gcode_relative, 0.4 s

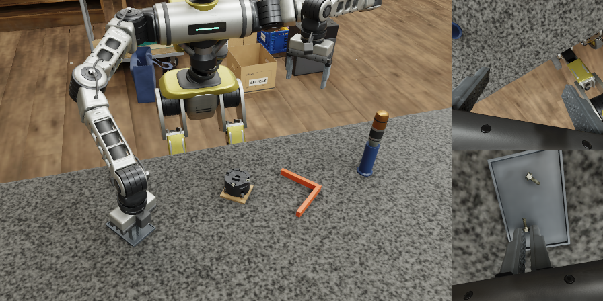R 552 -297 16, -10 -9 -99, -63 78 0, 8. L 314 249 268, 0 0 -100, -71 -71 0, 96. Base. Camera 1242 -236 842, -74 20 -64, 25 97 1

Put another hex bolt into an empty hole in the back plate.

T1 G91 G1 X-1.3 Y2.1 Z17.3 A0.7 B-0.4 C0.5 S0.2
